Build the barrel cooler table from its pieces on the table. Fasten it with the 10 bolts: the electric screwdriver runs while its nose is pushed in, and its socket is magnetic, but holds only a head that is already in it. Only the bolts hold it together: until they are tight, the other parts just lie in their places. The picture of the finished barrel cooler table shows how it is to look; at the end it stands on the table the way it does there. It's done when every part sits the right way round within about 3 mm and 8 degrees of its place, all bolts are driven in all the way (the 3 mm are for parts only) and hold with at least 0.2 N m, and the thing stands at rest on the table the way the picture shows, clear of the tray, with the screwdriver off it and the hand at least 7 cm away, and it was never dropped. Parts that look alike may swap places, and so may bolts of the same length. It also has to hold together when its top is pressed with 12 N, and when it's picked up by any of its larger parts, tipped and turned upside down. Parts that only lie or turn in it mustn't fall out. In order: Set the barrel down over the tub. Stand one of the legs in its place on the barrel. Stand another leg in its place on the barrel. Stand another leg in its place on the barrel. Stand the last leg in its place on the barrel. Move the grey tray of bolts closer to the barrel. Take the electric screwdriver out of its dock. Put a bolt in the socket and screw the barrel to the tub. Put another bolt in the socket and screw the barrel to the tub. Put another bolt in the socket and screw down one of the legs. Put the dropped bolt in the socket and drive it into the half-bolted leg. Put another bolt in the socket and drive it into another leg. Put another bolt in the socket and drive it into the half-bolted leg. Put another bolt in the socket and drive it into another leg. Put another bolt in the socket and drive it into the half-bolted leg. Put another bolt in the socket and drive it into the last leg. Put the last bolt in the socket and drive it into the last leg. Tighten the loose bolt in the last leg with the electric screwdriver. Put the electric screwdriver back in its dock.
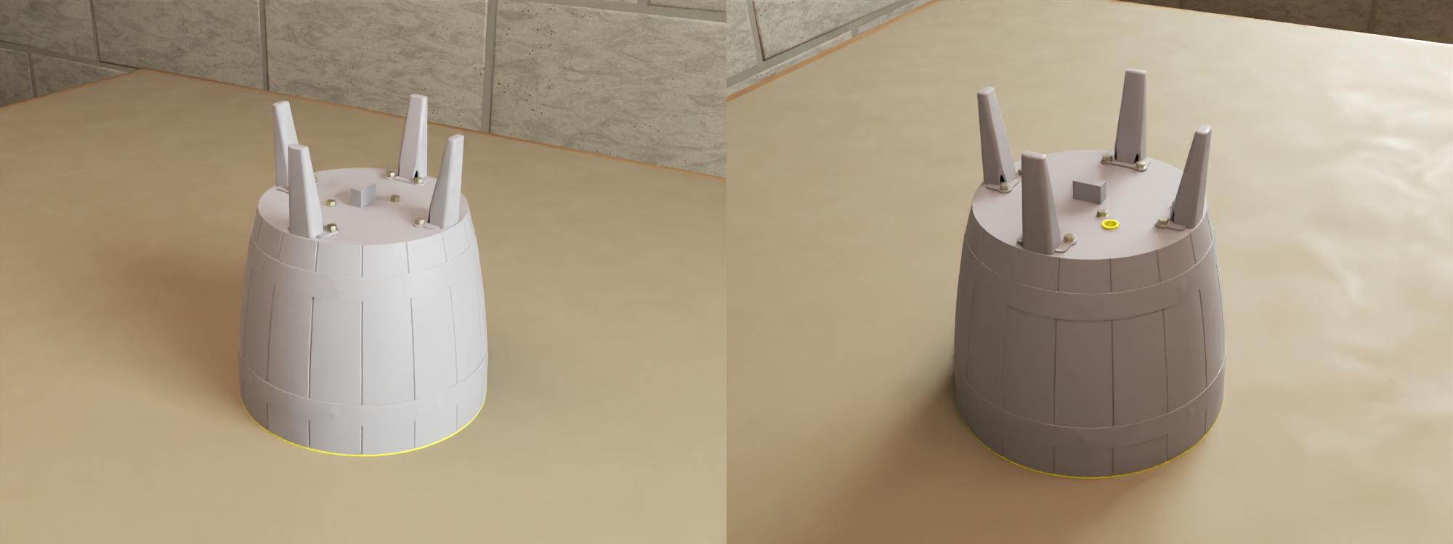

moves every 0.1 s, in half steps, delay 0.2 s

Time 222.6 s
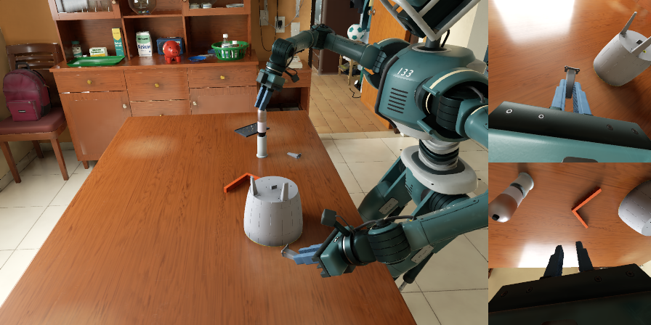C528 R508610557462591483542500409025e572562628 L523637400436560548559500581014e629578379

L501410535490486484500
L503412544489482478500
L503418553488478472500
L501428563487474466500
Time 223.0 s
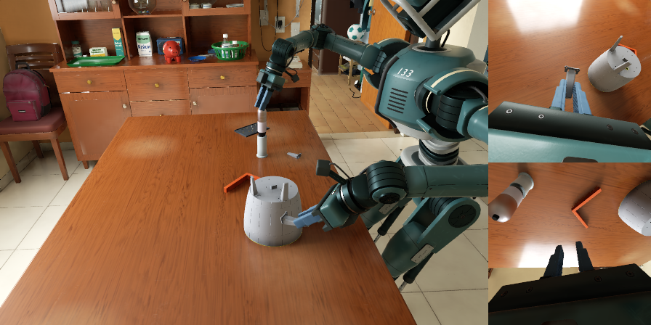C528 R508610557462591483542500409025e572562628 L523617406439569538552500585014e632577380

L503442573485470460500
L505462581484466456500e381468517
L508484584486464454500
L508500586490464453500
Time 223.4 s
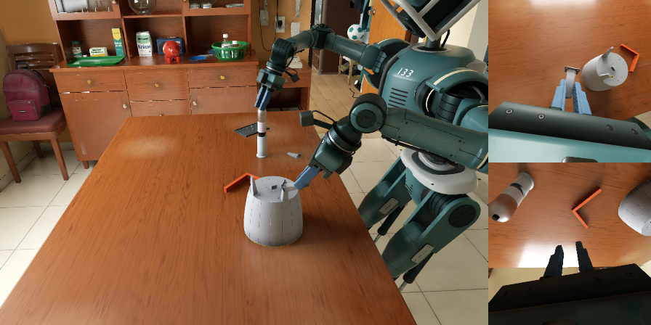C528 R508610557461591483542500409025e572562628 L524602419451585520536499593014e618575380

L509506590493464450500
L509508590497464449500e387466563
L510512594500464451500
L508518594504464452500
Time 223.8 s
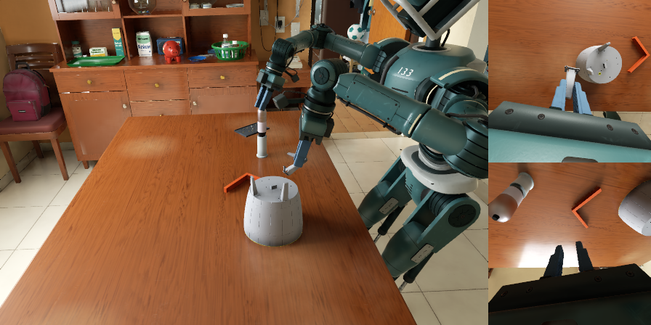C528 R508610557462591483542500409025e572562628 L526600437480598503510499599014e592567388

L508530596506464452500
L508540596510466453500
L508546596513466456500
L508548584512470463500
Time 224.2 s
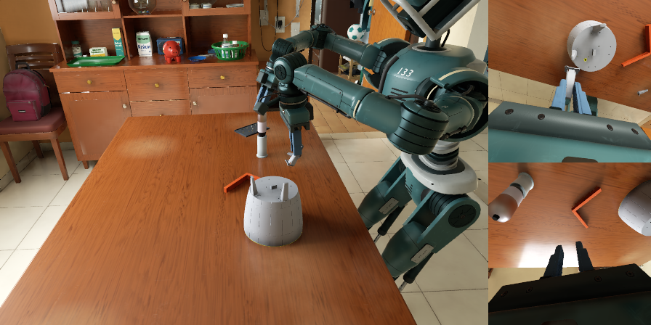C528 R508610557461591483542500409025e572562628 L528605460519598505480499598014e569565407

L505554560510478471500
L504556536506486482500
L501554516e495520505
L501542506502498500500
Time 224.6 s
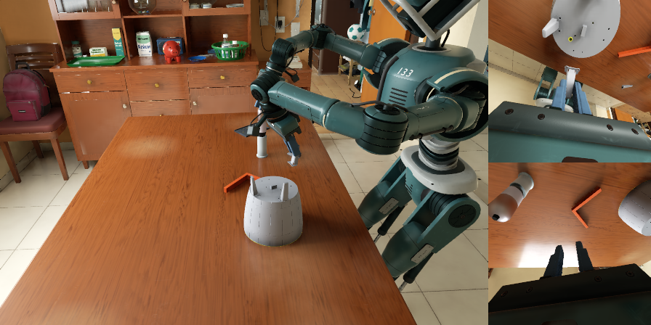C528 R508610557462591483542500409025e572562628 L530614474540590517463499593014e562571414

L500528500
L500518498
hold
hold
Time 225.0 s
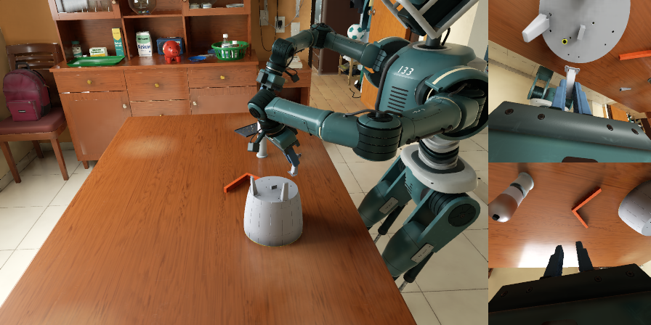C528 R508610557462591483542500409025e572561628 L530623476542589520460499592014e562575414

hold
hold
L498500500
hold
hold
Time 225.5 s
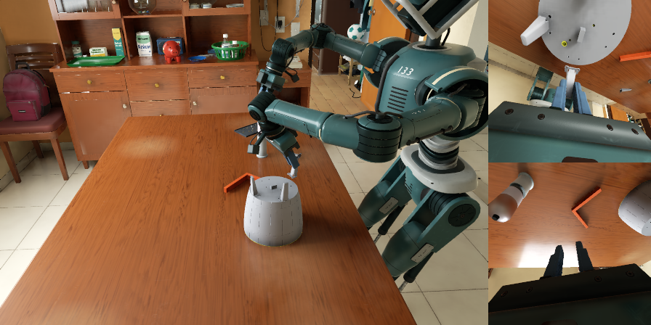C528 R508610557462591483542500409025e572561628 L530624476542589520460499592014e562575414

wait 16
L500502500
L500508498
L498516498500500498500
L495524497
L495526497498500498500
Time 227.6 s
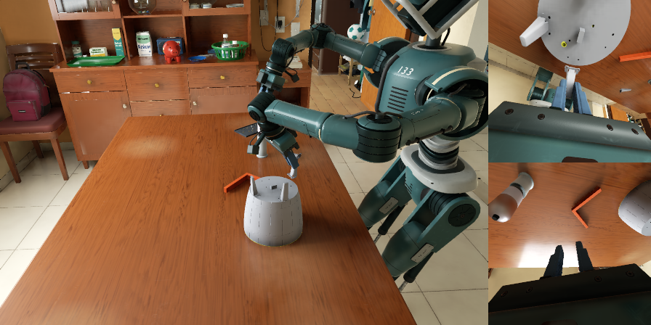C528 R508610557462591483542500409025e572561628 L530625476542589520460499592014e562576415

L497520497
L498512498
L498508500
L500506500
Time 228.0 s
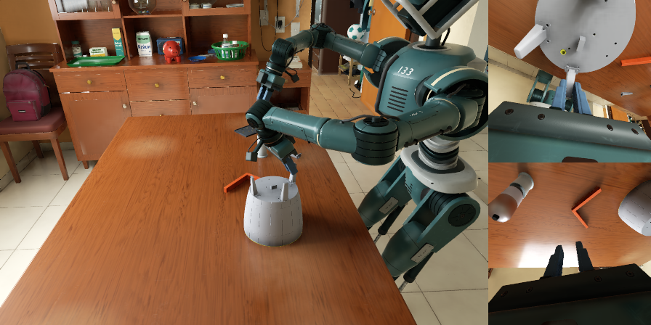C528 R508610557462591483542500409025e572561628 L529630476543588519460500592014e561578415

L500506500
hold
L500502500
hold
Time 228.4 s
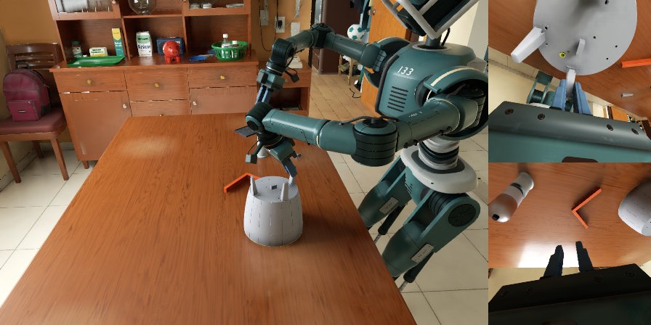C528 R508610557462591483542500409025e572561628 L529631476543588519460500592014e561578415

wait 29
L502500502
hold
hold
hold
hold
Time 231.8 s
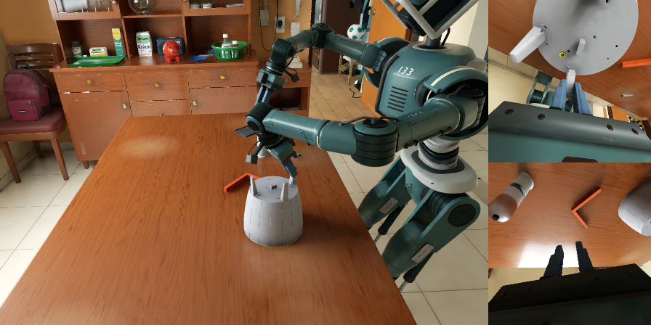C528 R508610557462591483542500409025e572561628 L529631476543588519460500592014e561578415

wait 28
L500500500500500500514
L500500500500500500511
hold
hold
hold
hold
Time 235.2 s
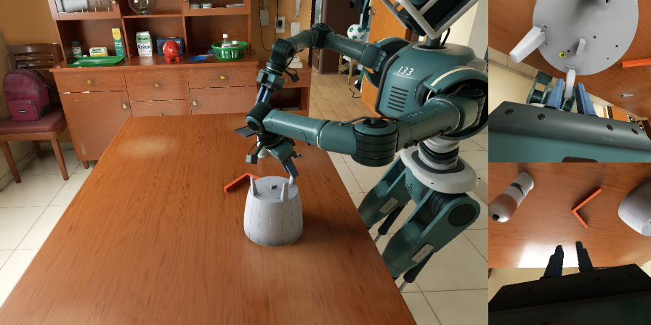C528 R508610557462591483542500409025e572561628 L529631476543588519460500592025e561578415

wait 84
R499500506500502500500 L498496500
R500500518500508500500 L496486499
R498500539500516500500 L493476497
R499500564500526500500 L491468496
R498500586500534500500 L491460498
R497500599500540500500 L493452497
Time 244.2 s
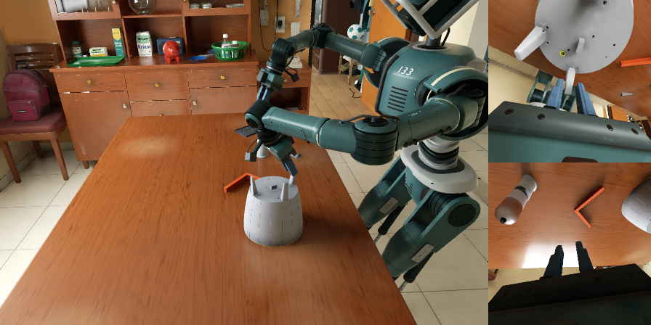C528 R508610561461591485536500407025e574562630 L528628475543588519460500592025e561577416

R494500608500542500500 L493444497
R494500606500542500500 L489436496
R495500601500542500500e538504523 L489440488
R497500589502538500500 L491454475498500502500
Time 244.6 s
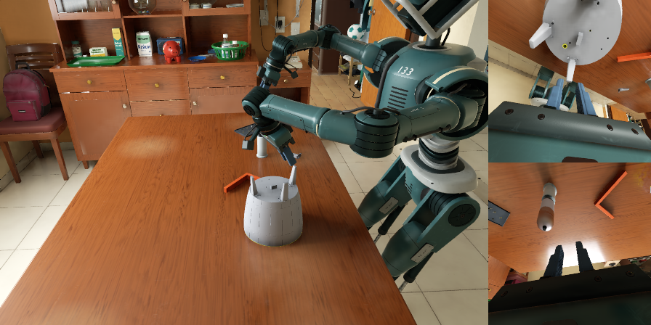C528 R507610581458591496510500400025e582564637 L526618475543588519460500592025e560573416

R496500575502530500500 L494476462497500505500
R496500558500524500500 L497490460497500507500
R499502543500518500500 L501498467
R500500529500512500500 L501500475499500504500
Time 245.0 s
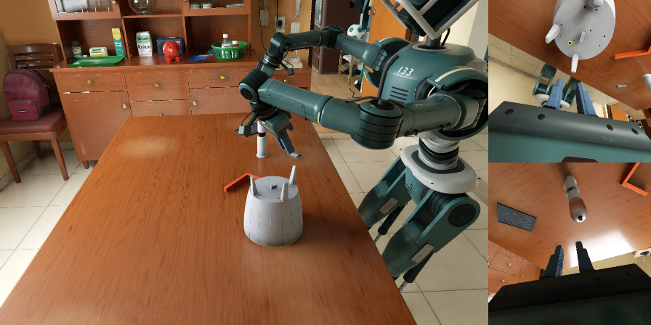C528 R506610601458591508481500402025e590566641 L524609469541590518460500592025e562568414

R499500516 L501502485
hold
hold
hold
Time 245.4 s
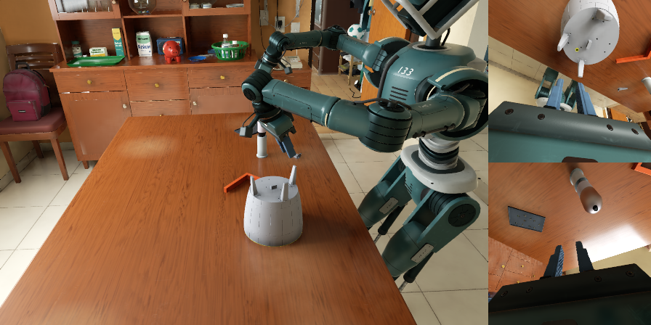C528 R506610606459591511474500404025e591566642 L525609465538591517460500592025e564568412

hold
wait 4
B500498500
B500495500
B500490500
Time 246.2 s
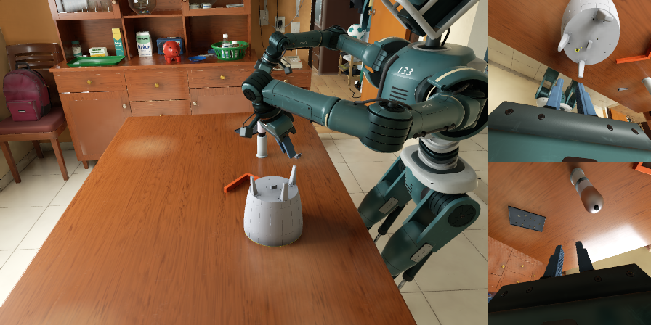C528 R506610607459591511474500403025e591566642 L525609465538591517460500592025e564568412

B500485500
B500480500
B500477500
B501473500
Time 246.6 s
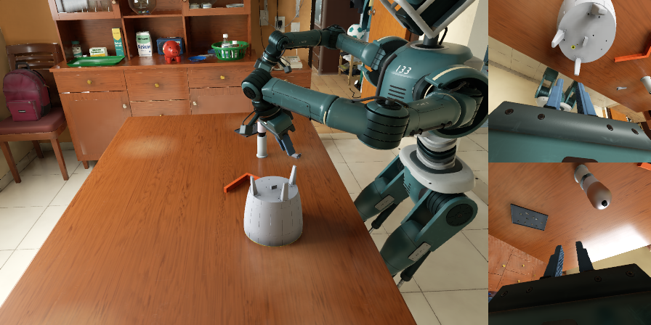C528 R506610612459591511474500403025e591566648 L524609470538591517460500592025e564568418

B501470501
B500466501
B500464500
B500463500
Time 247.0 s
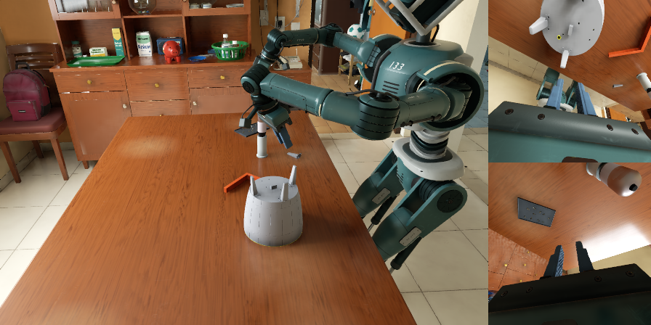C528 R505610625459591511474500403025e590566660 L524609483538591517460500591025e563568430

B501462500
B501461501
B500461500
B500462500
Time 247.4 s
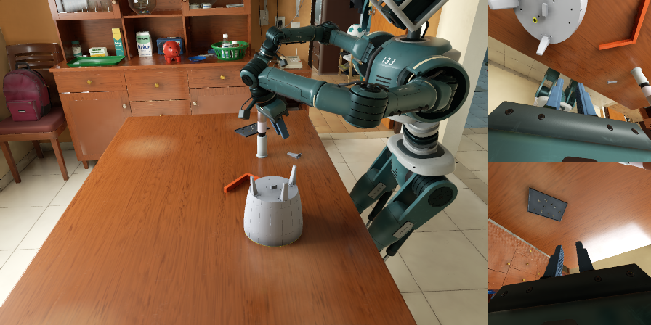C528 R504610641459591511474500403025e589566676 L523609499538591517460500591025e563568446

B500464500
B501466501
B500468501
B500471500
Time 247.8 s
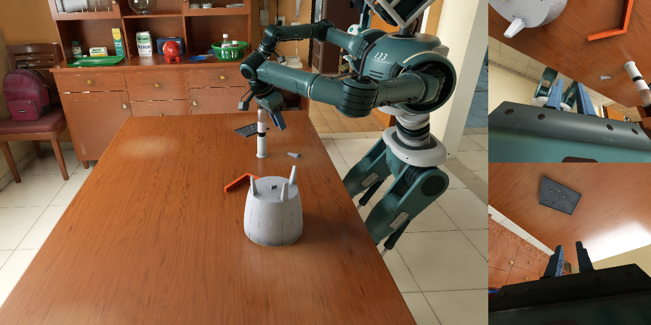C528 R504610654459591511474500403025e589566688 L523609512538591517460500591025e562568458

B500476500
B501480500
B500484500
B500488500
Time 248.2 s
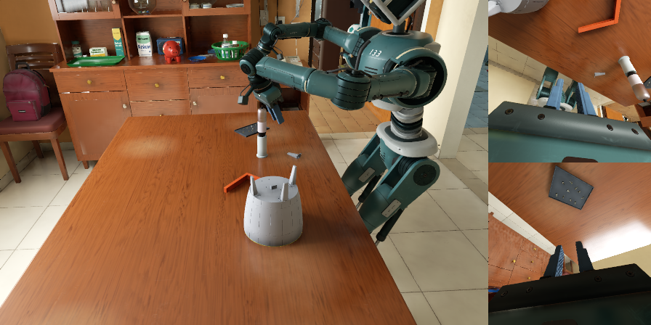C528 R503610666459591511474500403025e588566700 L523608524538591517459500591025e562568470

B500493500
hold
hold
hold
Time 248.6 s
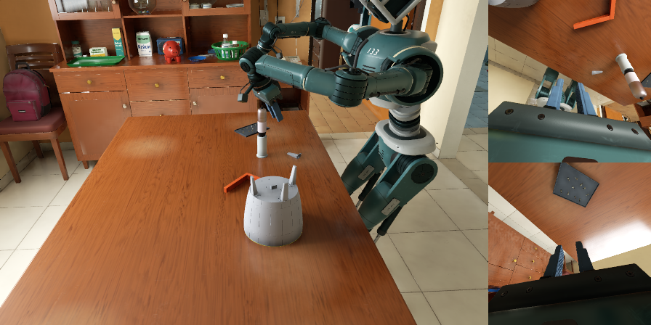C528 R503610670459591511474500403025e588566705 L522609528538591517459500591025e562568475

hold
hold
hold
hold
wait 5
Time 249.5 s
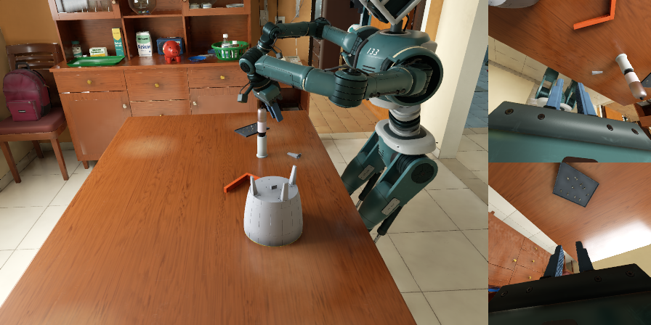C528 R503610670459591511474500403025e588566705 L522609528538591517459500591025e562568475

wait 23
L500500500500500500519
L500502502500506500500
L503506503498514502500e497492505
L504512509499528506500e494484511
L507516515498542509500
L509520523498552511500e488482521
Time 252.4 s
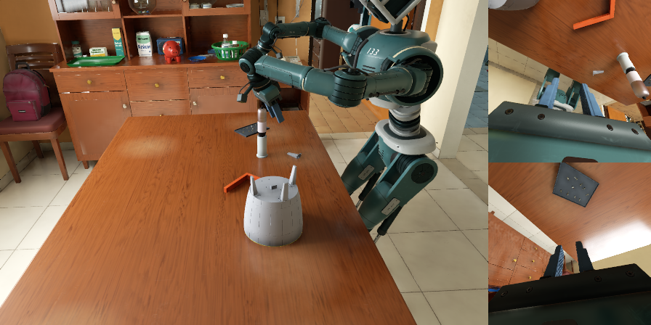C528 R503610670459591511474500403025e588566705 L523609529538591514466500594044e561566476

L509520525498556511500
L509524523501558512500e490488521
L507526523501558512500
L505520523503556512500
